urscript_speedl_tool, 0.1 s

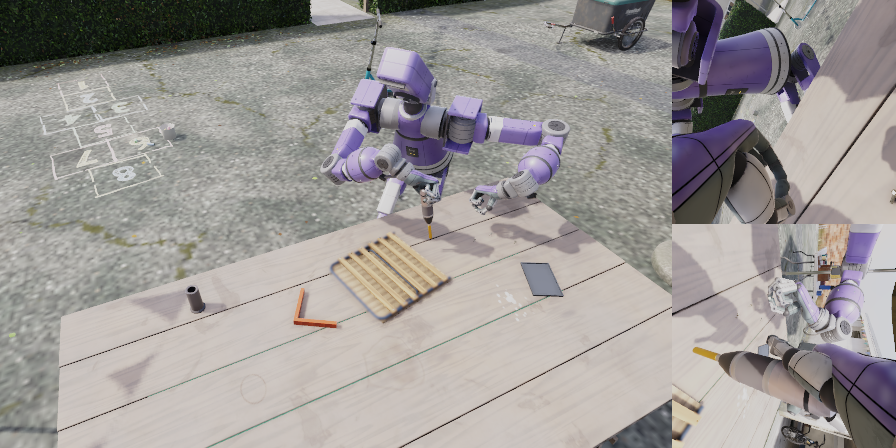R 302 843 1068, 25 59 -77, 94 5 34, 0, tips 71 93 79, 21 36 83, 4 38 72, -12 43 47. L 501 968 1212, -41 90 -13, 33 2 -94, 0, tips 18 -41 105, 19 -54 107, 6 -44 67, -10 -42 60. Base. Camera 1063, -1 64 76, 100 1 0

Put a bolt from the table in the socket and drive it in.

speedl(in_tool([0.018, 0.057, 0.054, 0.00, 0.00, 0.00]), a=5) # right
rq_move(255) # right
set_thumb([0.000, 0.000, 0.000]) # right
set_index([0.000, 0.000, 0.000]) # right
set_middle([0.000, 0.000, 0.000]) # right
set_ring([0.000, 0.000, 0.000]) # right
speedl(in_tool([-0.119, 0.092, 0.121, 0.27, -0.95, 0.44]), a=5) # left
rq_move(255) # left
set_thumb([0.000, 0.000, 0.000]) # left
set_index([0.000, 0.000, 0.000]) # left
set_middle([0.000, 0.000, 0.000]) # left
set_ring([0.000, 0.000, 0.000]) # left
set_base([0.000, 0.000, 0.00])
